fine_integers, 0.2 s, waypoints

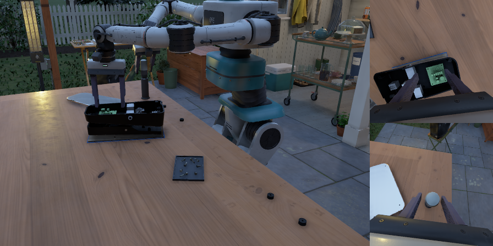R 361 -404 915, 6 -49 -87, -99 -12 0, 64. L 577 49 898, 1 -2 -100, 96 -29 2, 86. Base. Camera 646 1205 1282, -28 -88 -38, -95 30 0
36096,-40357,91517,20553,-18150,5445,6374,57699,4942,89795,25035,18652,9,8596,0,0,0

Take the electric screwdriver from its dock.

36252,-40826,90914,20543,-18180,5560,2375,55923,8878,90195,26436,16643,-205,10975,21,12,4
